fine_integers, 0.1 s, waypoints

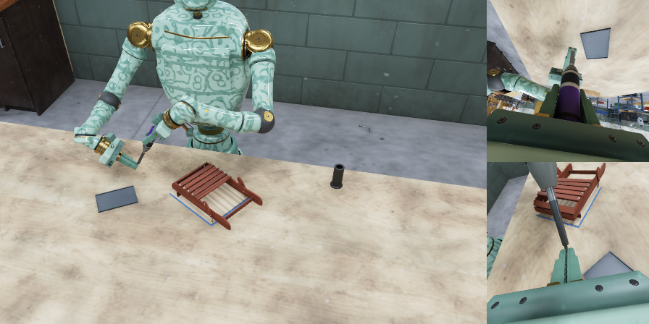R 480 -161 98, -7 80 -60, 100 8 0, 2. L 475 -89 237, 6 -75 -66, 100 8 0, 32. Base. Camera 1659 533 1214, -74 -17 -65, -22 98 0
47985,-16066,9773,-15859,-17170,-7928,174,47501,-8882,23672,16356,17728,-7422,3170,0,0,0

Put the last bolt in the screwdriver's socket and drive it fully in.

48003,-15921,9985,-15926,-17241,-7910,0,47486,-8835,23765,16349,17721,-7429,48,4,-32,0
